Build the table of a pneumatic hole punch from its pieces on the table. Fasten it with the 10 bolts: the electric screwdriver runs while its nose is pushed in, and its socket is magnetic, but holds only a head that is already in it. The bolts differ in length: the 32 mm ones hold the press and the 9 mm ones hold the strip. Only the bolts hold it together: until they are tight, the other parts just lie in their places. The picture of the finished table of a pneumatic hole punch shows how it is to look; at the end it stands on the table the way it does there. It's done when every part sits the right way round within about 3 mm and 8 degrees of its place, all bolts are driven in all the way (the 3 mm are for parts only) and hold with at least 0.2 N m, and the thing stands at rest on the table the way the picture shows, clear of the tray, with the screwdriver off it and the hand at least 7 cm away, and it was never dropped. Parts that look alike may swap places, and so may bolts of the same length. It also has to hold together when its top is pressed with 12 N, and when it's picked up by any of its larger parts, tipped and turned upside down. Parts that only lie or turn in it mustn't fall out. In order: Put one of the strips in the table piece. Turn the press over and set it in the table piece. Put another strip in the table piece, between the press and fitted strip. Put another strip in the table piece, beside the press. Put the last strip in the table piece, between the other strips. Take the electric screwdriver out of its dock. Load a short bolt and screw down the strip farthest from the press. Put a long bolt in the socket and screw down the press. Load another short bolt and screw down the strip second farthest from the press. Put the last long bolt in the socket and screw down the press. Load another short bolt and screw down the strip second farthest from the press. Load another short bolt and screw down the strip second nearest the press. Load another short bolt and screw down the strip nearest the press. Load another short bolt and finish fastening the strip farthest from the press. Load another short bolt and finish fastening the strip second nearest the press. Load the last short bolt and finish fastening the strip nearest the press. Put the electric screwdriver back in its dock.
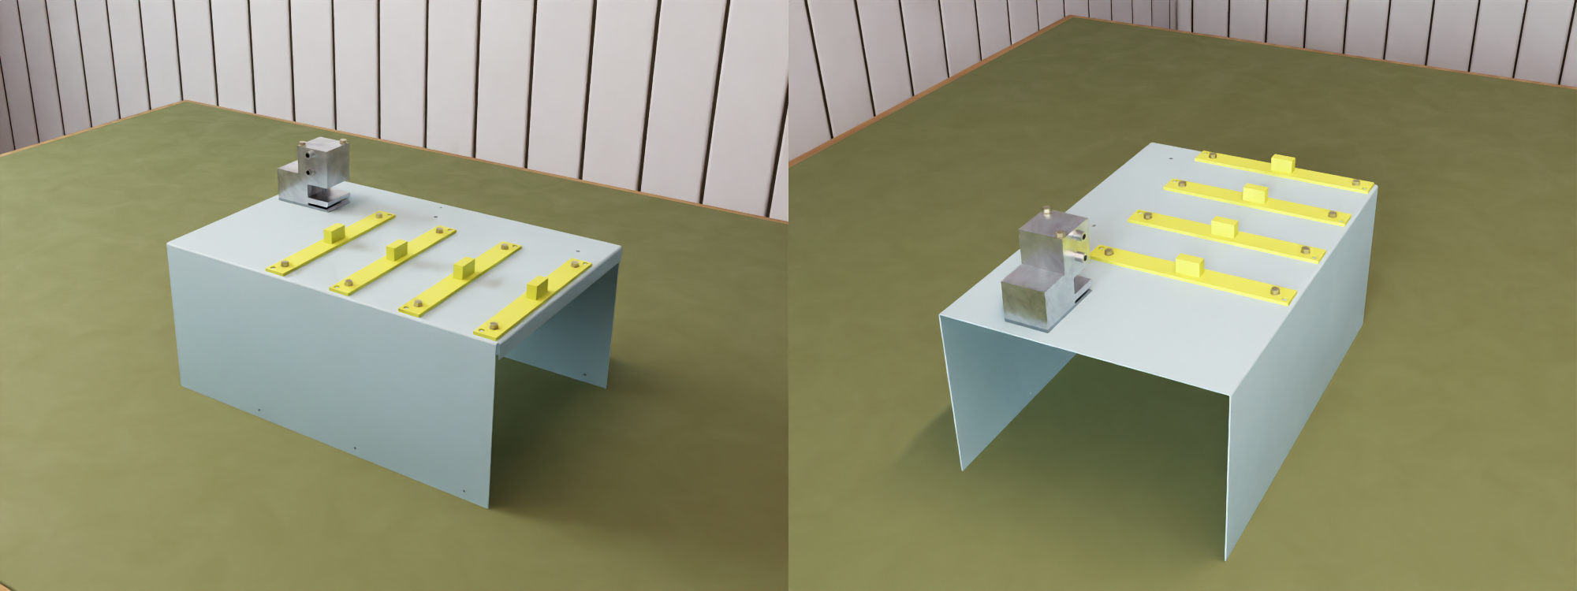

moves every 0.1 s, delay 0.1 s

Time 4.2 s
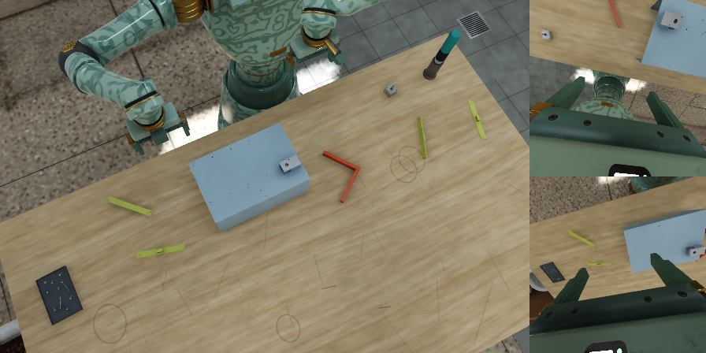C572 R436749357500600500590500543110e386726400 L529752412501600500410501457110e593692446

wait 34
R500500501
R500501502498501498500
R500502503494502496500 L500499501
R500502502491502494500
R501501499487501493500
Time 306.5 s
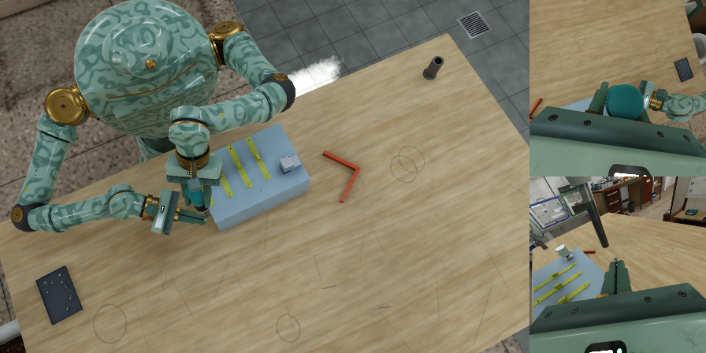C572 R458786315594529484483500401002e338790320 L460740314497588453400501509033e506732382

L496499499
hold
L500498501
hold
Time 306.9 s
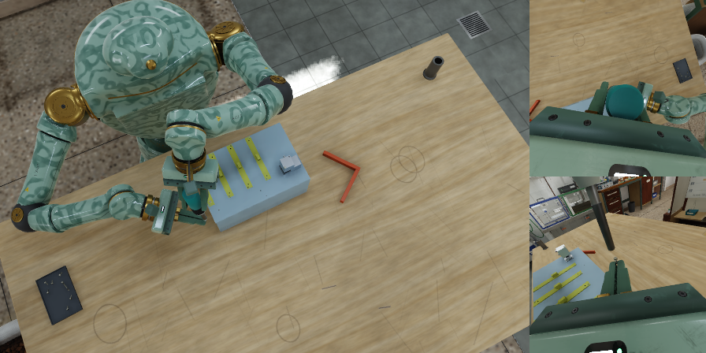C572 R458786315594529484483500401002e338790320 L459740313497588453400501509033e504732381

hold
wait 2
R500499501500500500508
hold
hold
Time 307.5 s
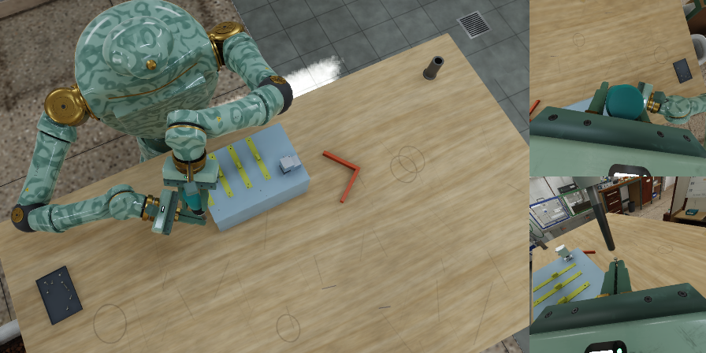C572 R458786315594529484483500401002e338790320 L459740313497588453400501509033e504732380

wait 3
R499500501500500500508
hold
hold
R500499500
hold
R500499501
hold
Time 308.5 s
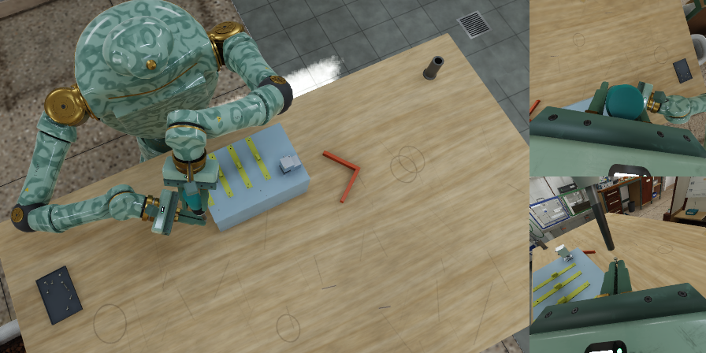C572 R458786315594529484483500401002e338790320 L459740313497588453400501509033e504732380

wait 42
L499500501
L500502501
L500505500
L500506500
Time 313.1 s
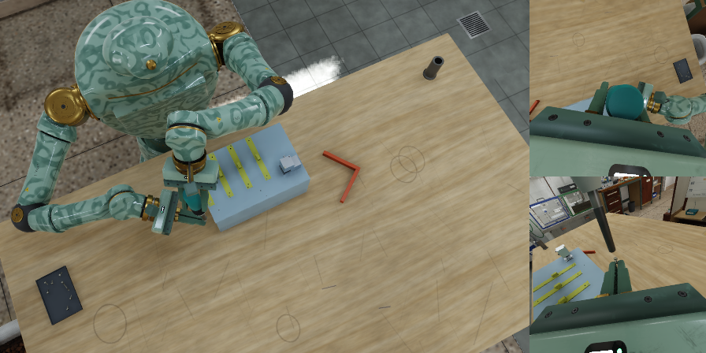C572 R458786315594529484483500401002e338790320 L459742313497588453400501509033e505733380

L500506501
L501504502
L500502501
L499501501
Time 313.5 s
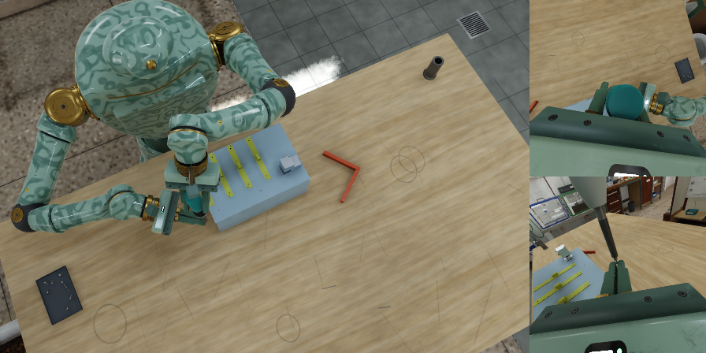C572 R458786315594529484483500401002e338790320 L459744313497588453400501509033e506735380

L498500500
L498500500
R500498501 L499500500
L501500501
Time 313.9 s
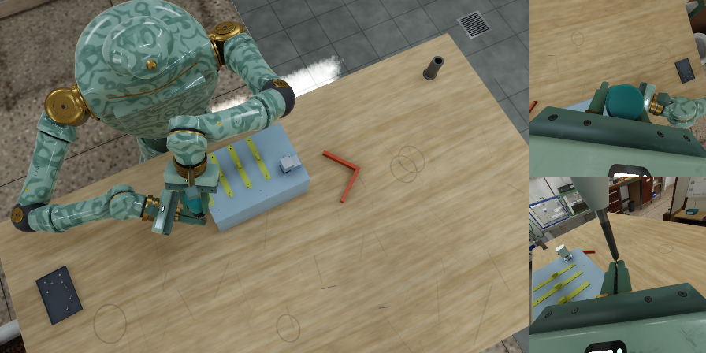C572 R458786315594530484483500401003e338790320 L458745312497588453400501509033e505735380

L502500502
R499498501 L502500503
L500500504
L498500504
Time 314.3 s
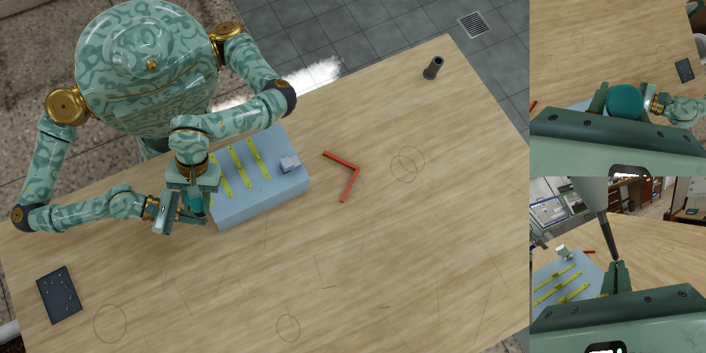C572 R458786315594530484483500401003e338790320 L459745313497588453400501509033e507736380

L497500502
L497500500
L498500499
R500498501499500499500 L499500498
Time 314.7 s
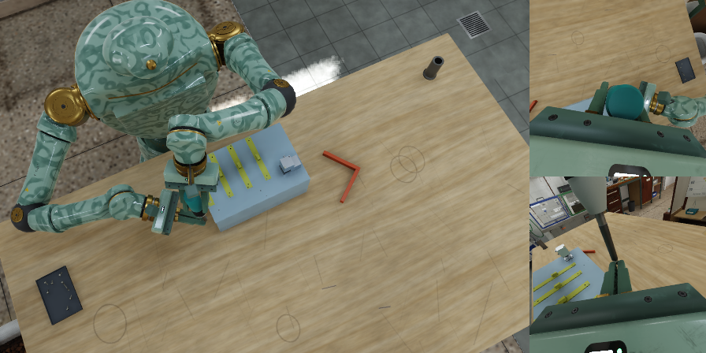C572 R458786315594530484483500401003e338790320 L458745313497588453400502509033e506735380

L500500498
L502500499
L503500501
L503501502
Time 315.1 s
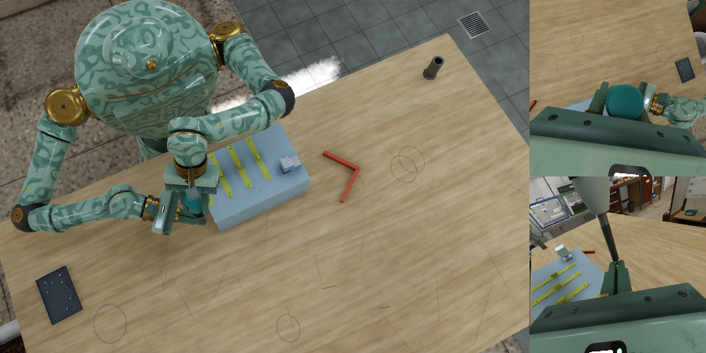C572 R458786315594529484483500401003e338790320 L459746312496589454400500509033e505735380

L501503502
R499498501500500498500 L500503501
R499497501499500493500 L499502501
R499496501498500489500 L498501501
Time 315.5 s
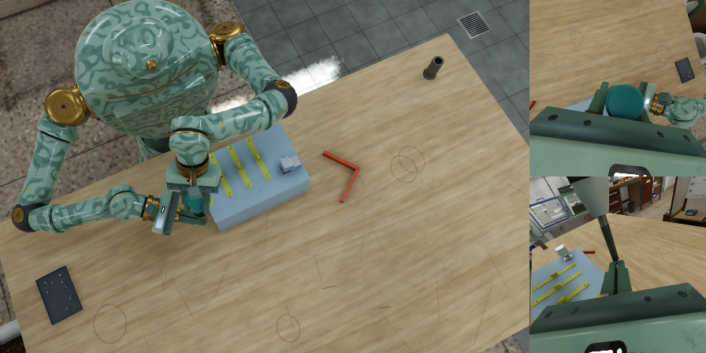C572 R459786315595528484483500401003e338791321 L459746313496588453400500509033e507736380

R500496501497500487500 L498500501
R500497501497500487500
R501497501498500487500
R501497501498500488500
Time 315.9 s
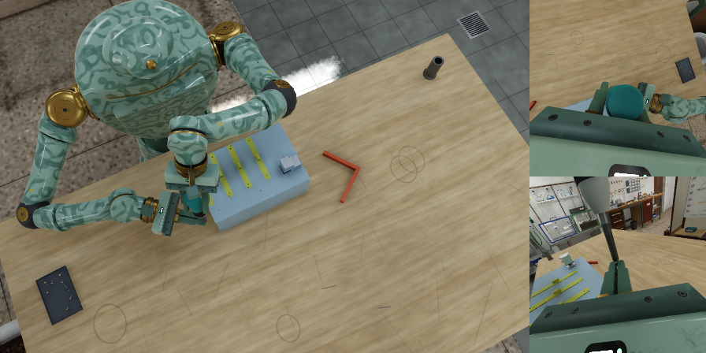C572 R459786315598511483483500401003e336799325 L458746313497588453400501509033e506736380

L499502501
R500498501499500497500 L499504501
L499504501
L500504501
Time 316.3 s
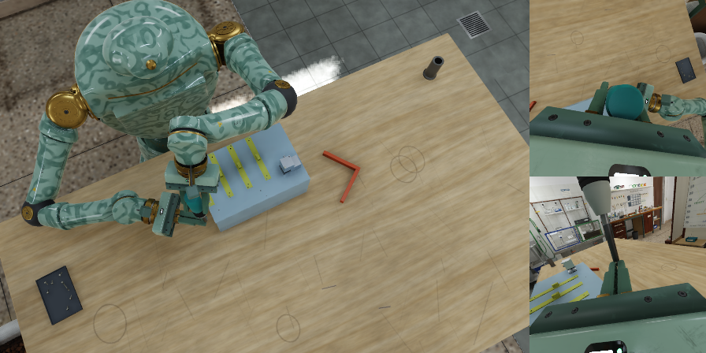C572 R459786315599502483483499401003e336805328 L458747313497588453400501509033e507736380

hold
hold
hold
L499501500
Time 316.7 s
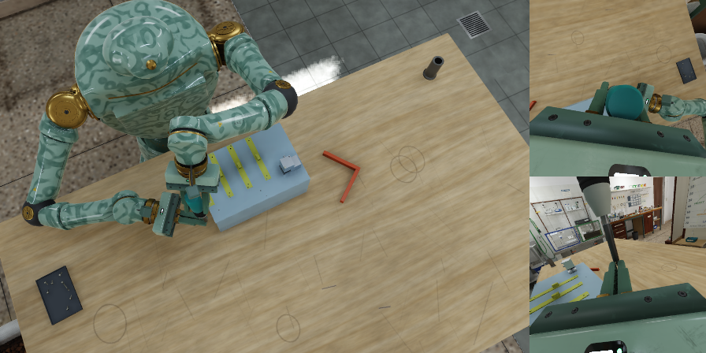C572 R459786315599502483483499401003e336805328 L459747313497588453400501508033e507737380

R500499501 L500498501
L500498502499500500500
hold
R500499501
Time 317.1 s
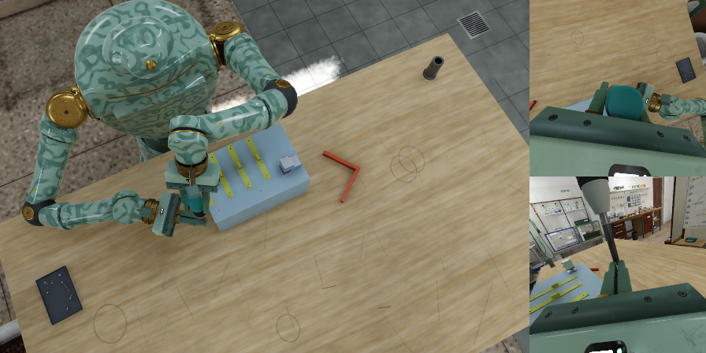C572 R459786315599502483483499401002e336805328 L459747313497588453400501508033e507736380

L499500500
hold
hold
R500497501
hold
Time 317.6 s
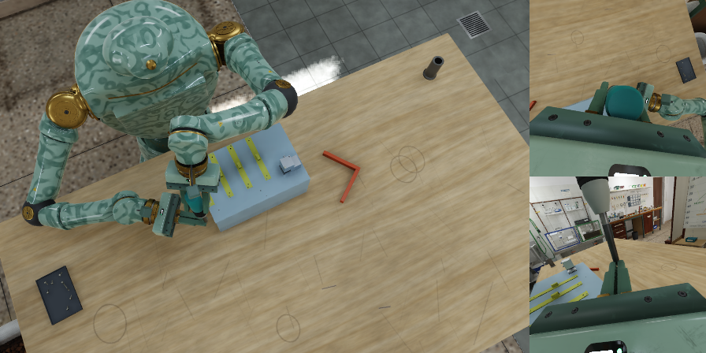C572 R459787315599502483483499401002e336805328 L459747313497588453400501508033e507736380

L499499500500500500500
L498499500
hold
L498500500
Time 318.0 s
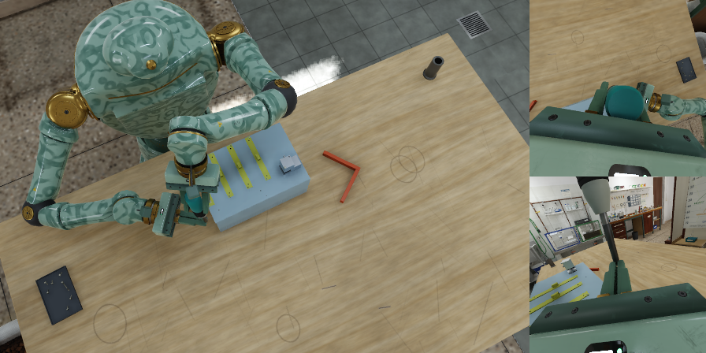C572 R459786315599502483483499401002e336805328 L459747313497588453400502508033e507736380

hold
hold
hold
hold
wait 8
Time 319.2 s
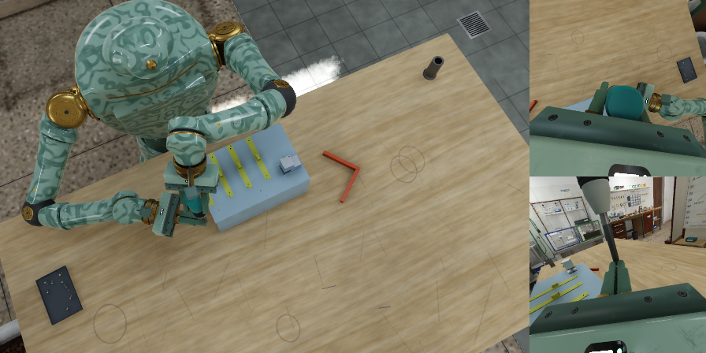C572 R459786315599502483483499401002e336805328 L458747313498588453400502508033e506736380

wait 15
R500499501500500500514
R500499501500500500507
hold
hold
R498500502
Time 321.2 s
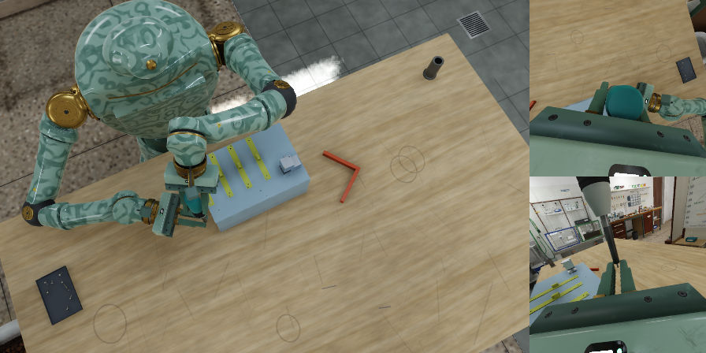C572 R459786315599502483483499401010e336805328 L458747313497588453400501508033e506736380

R495501502
R490502502502500500500
R485503502505500501500
R481504500510501502500
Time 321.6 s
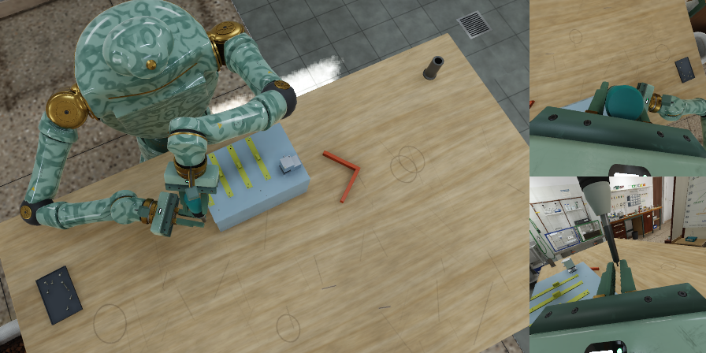C572 R457787315598502483483501401008e334805329 L458747313496588453400501508033e507736380

R477507497517502503500
R476509495522503504500 L500497502
R477510492524503505500 L500496502
R477510491526504505500 L503499509
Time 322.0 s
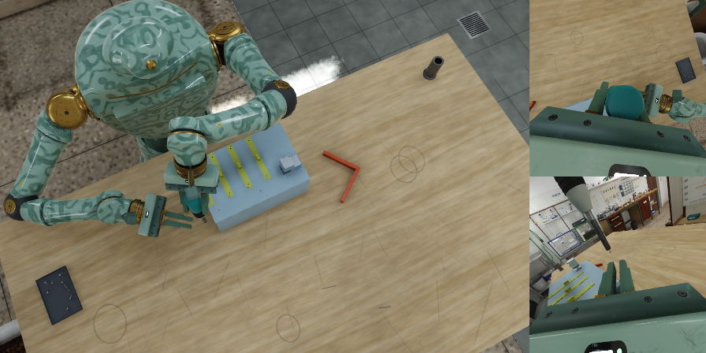C572 R448790314598511482480523405008e324799331 L458747313497588453400501509033e507736380

R476510491526505505500 L508506520
R476510493526506506500 L514512530
R477511492526507506500 L519517537
R477512491525507506500 L520521539
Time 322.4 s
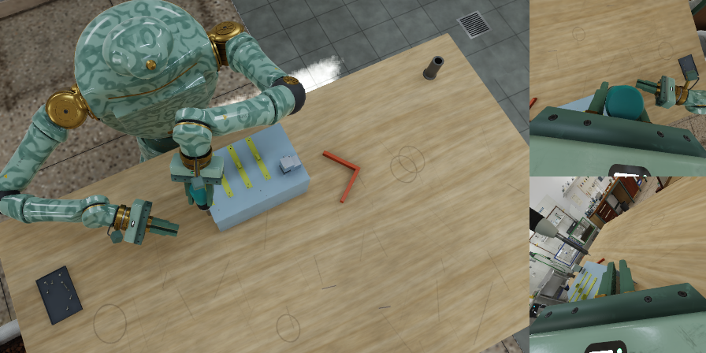C572 R437794310595525482470555422008e315789333 L461750320497588452400501508033e514737384

R476510491525508506500 L519521538e532514523
R475509490525510506505e488488508 L516521533
R476511491524511506500 L511519526
R476514490524511506500 L506519515
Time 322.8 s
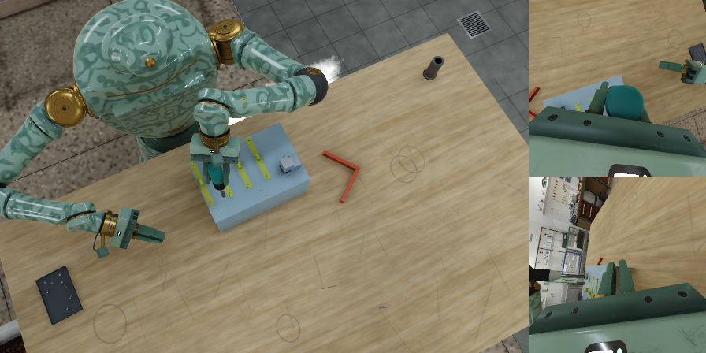C572 R425800306589542482455578458013e308782337 L470760337497588452400501509033e530745395

R476510490523512506500 L502511506
R475510493523513506500 L500506503
R475509492523514506500
R476509491522515506500
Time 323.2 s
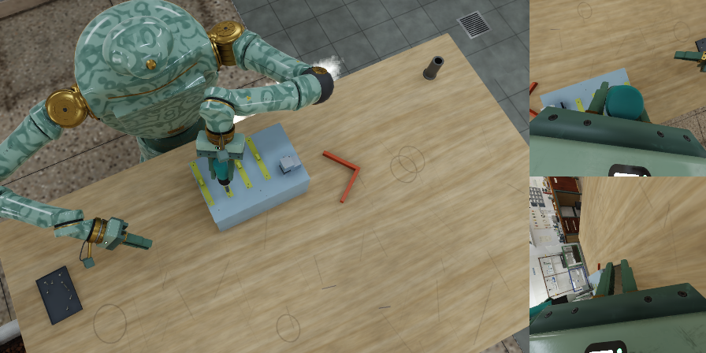C572 R415805301582555484443582496013e304778340 L471765339497588453400501509033e532747396

R475508491521515506503
R474507492521516507500 L499498501
R476508491520517507495
R477510491519518507500
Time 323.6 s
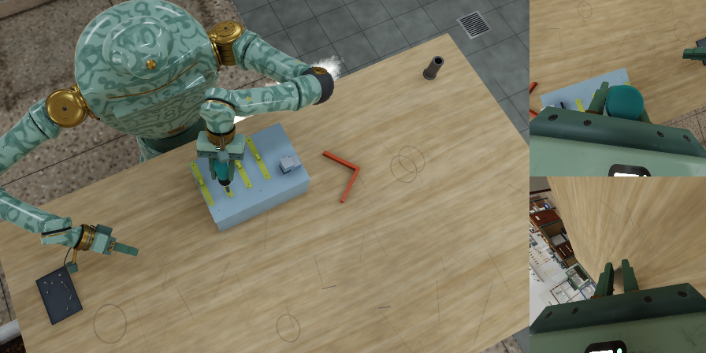C572 R404808298572568485440572536015e303775342 L471766339497588453400501509033e531747396

R475511492519518507500
R475510492518519507500
R476509491517520507500
R476509491517520507500
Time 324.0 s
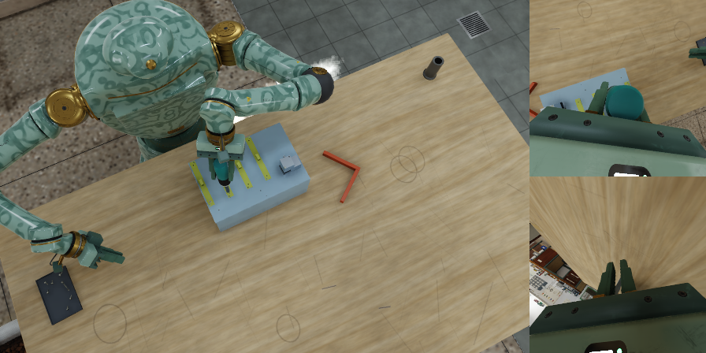C572 R395812294562577487447554566011e302774343 L471766339497588453400501509033e531747396

R476510493516520507500
R475509493515521508500
R474508493514522508500
R473508492513523508500
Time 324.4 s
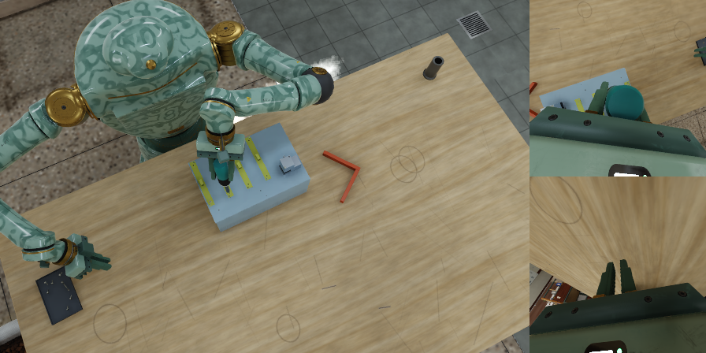C572 R385817290550586489468530590011e302774342 L471766339497588453400501509033e531747396

R474508492513523508500
R475509492512523508500
R476509491511524508500
R476509491510524509500
